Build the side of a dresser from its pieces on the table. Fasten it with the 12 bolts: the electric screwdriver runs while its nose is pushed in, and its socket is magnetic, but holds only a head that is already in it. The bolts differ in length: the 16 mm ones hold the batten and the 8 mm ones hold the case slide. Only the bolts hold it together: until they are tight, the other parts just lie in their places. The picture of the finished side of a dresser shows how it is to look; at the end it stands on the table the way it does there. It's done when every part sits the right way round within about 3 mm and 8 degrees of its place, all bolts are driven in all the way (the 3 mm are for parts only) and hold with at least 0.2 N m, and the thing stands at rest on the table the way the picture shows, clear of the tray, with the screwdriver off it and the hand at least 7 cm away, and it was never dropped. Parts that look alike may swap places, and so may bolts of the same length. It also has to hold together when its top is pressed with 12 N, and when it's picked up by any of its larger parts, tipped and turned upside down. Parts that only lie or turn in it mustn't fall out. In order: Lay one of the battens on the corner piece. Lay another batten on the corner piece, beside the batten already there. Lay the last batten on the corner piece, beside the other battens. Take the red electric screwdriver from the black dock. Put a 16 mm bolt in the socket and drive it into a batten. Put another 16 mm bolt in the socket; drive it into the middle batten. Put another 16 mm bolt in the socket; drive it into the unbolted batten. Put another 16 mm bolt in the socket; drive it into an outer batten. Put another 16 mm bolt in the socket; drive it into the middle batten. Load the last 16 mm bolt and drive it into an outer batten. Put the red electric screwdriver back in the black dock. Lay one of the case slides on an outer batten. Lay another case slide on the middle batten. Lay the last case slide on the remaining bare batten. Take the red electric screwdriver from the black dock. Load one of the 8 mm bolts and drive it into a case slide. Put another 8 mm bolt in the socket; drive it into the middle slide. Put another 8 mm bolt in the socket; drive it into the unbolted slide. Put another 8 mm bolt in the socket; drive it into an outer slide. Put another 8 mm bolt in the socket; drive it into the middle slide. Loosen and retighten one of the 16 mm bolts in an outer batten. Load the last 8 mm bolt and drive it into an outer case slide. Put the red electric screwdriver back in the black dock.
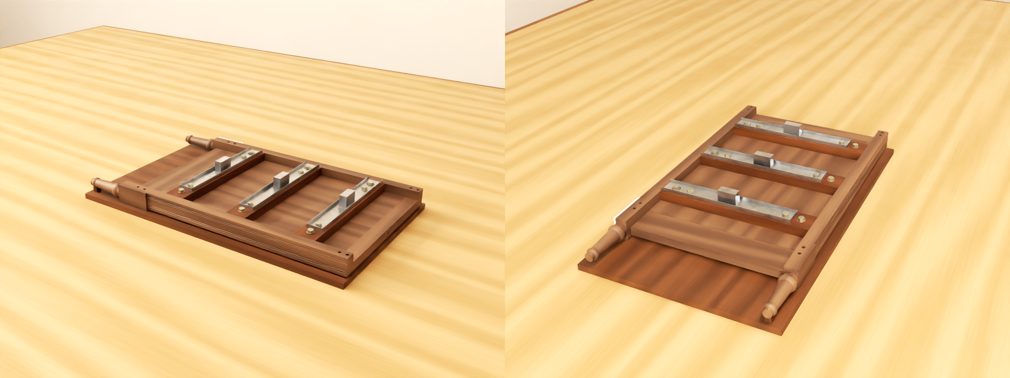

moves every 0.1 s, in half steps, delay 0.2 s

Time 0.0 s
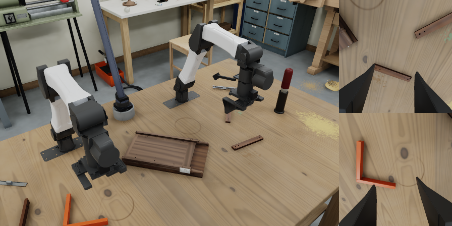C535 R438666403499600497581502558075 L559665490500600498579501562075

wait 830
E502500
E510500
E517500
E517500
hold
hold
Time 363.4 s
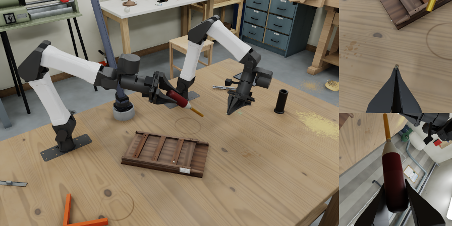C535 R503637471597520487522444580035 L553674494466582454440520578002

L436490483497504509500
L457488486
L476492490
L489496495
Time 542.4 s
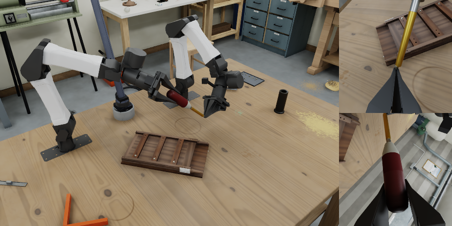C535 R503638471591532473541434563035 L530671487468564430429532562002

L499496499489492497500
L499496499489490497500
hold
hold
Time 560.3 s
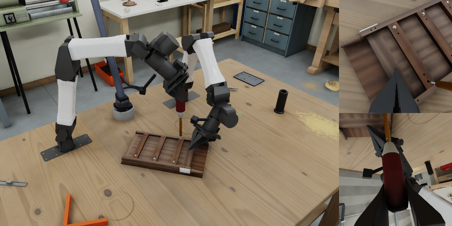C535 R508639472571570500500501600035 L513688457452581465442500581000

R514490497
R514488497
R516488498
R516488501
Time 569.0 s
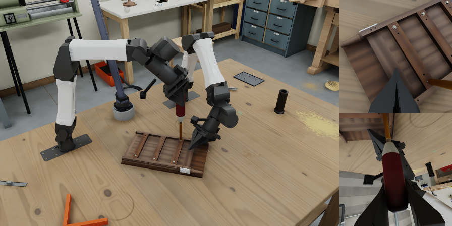C535 R508644471571570500500501600035 L513688457452581465442500581000

hold
hold
R504496499
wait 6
R508490500500500494500
R514480500500500492500
R517478500
R516478498
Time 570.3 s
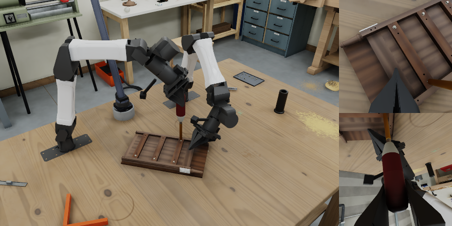C535 R508644471571570500500501600035 L513688457452581465442500581000

R514482500
R514484503
R514486500
R514486497
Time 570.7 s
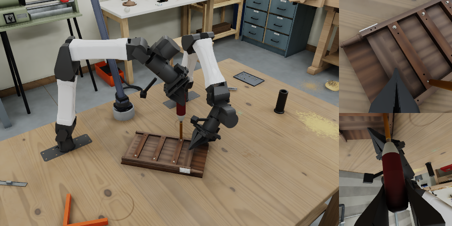C535 R508643471571570500500501600035 L513688457452581465442500581000

hold
R514488503
hold
R513490498
R511490497500500492500
R508492497500500494500
R507494498
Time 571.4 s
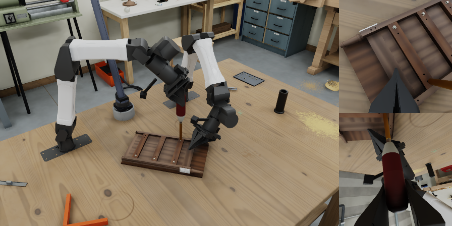C535 R508643471571571500500501600035 L513688457452581465442500581000

R504494499499500496500
R506496497500500497500
R506496497
hold
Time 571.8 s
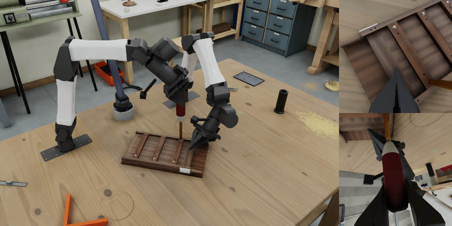C535 R508644471571570500500500600035 L513688457452581465442500581000

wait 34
R503498500499500499500 L500504500501500499500
R500502500500500500500 L500508500
R499506499500500503500 L500512500
R496512499499500504500 L500514500503500500500
R491518497499500507500 L500518503504500499500
R487524499499500510500 L501522504506498497500
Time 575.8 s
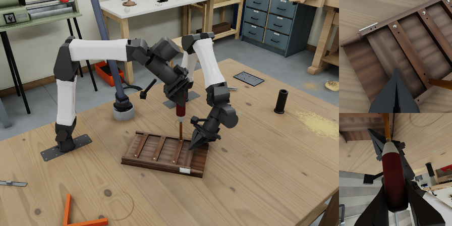C535 R508644471571570500500500600035 L513688457452581465441500581000

R482528499499500513500 L503524506
R477532498499500516500 L504528507507498496500
R476532499
R475532498500500517500
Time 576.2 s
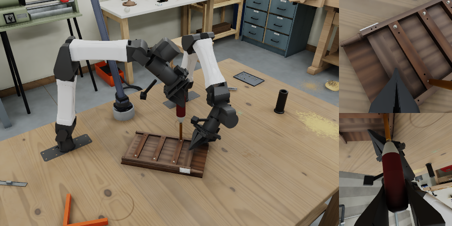C535 R508644471571570500500500600035 L513688457452581465441500581000

R475532498
hold
hold
R476532499
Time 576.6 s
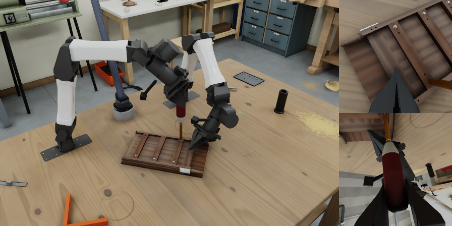C535 R508645471571570500500500600035 L513688457452581465441500581000

R475532500
hold
hold
R473530499
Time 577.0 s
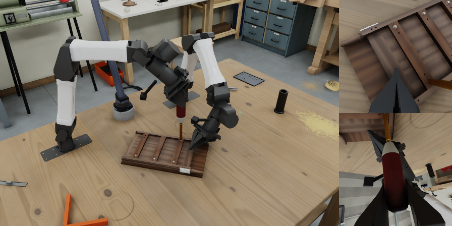C535 R508645471571570500500500600035 L513688457452581465441500581000

hold
hold
R475532500
hold
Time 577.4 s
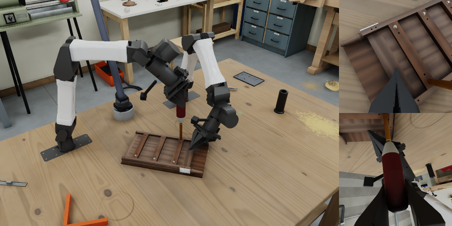C535 R508645471571570500500500600035 L513688457452581465441500581000

hold
R473532499
hold
hold
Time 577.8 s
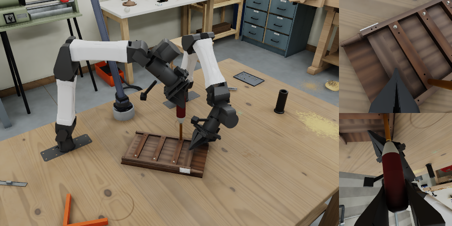C535 R508645471571570500500500600035 L513688457452581465441500581000

hold
hold
R473530499499500518500
R473532499
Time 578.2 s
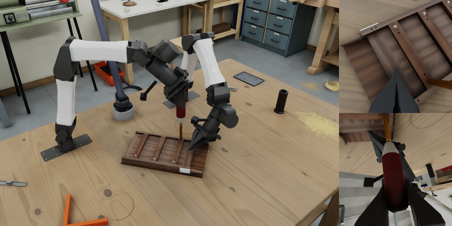C535 R508645471571570500500500600035 L513688457452581465441500581000

hold
hold
hold
R472532498
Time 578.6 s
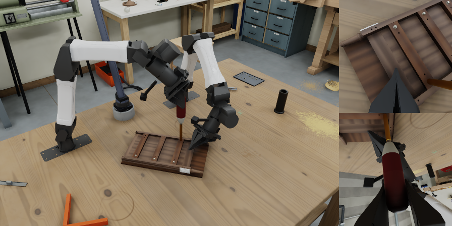C535 R508645471571571500500500600035 L513688457452581465441500581000

hold
R473532499
R472534498
hold
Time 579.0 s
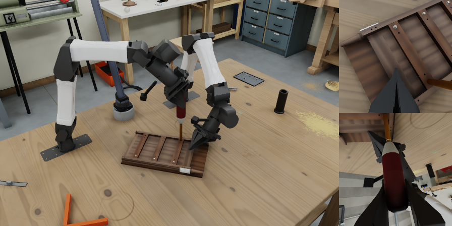C535 R508646471571571500500500600035 L513688457452581465441500581000

hold
R473534499
hold
hold
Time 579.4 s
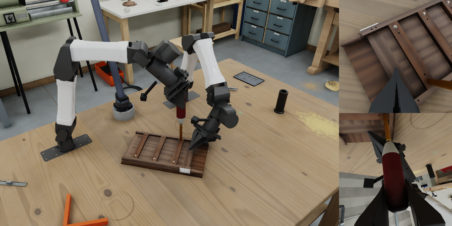C535 R508646471571571500500500600035 L513688457452581465441500581000

hold
hold
R472532498
hold
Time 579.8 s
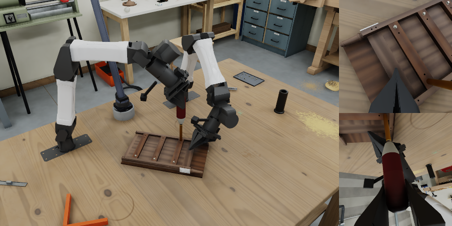C535 R508646471571571500500500600035 L513688457452581465441500581000

hold
R472532498
hold
hold
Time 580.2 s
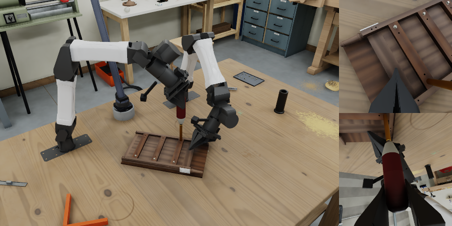C535 R508646471571571501498501600035 L513688457452581465441500581000

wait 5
R475528498500504517500
R480520497499504513500
R487508499500502508500
R499496499500502500500
R506486500500502497500
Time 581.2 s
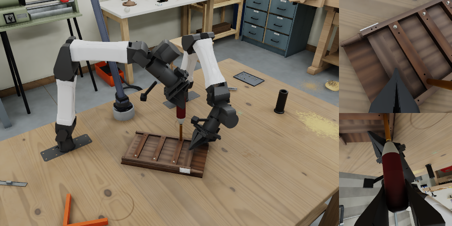C535 R508646471571570500499500600035 L513688457452581465441500581000

R511476497501502493500
R513464496500502492500
R513454498
R513450498
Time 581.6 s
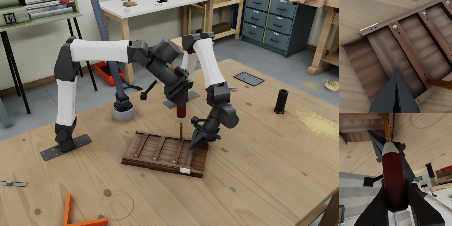C535 R508645471571571500499500600035 L513688457452581465441500581000

R513450498
R511458497
R513470498
hold
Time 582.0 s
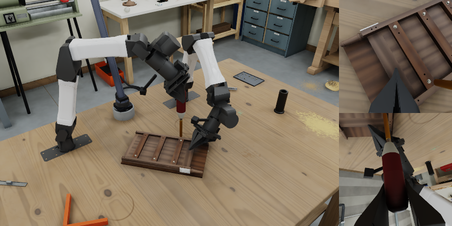C535 R508639471571571500500500600035 L513688457452580465441500581000

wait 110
R513484498
R513478498501502490500 L502524507506500494500
R513472496504506487500 L502518507
R508462491508512483500 L501504504504500496500
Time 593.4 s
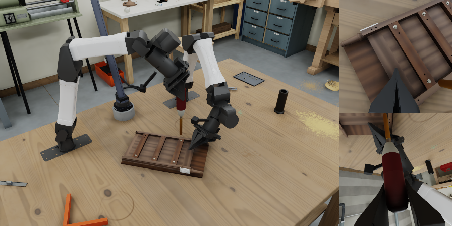C535 R508637471571571500500500600035 L514688457452580465441500581000

R504452487514520474500 L507490504
R495446482521530467500 L521472507500498494500
R488444478528538460500 L544462512496498490500
R480448472536542454500 L574466522494496486500
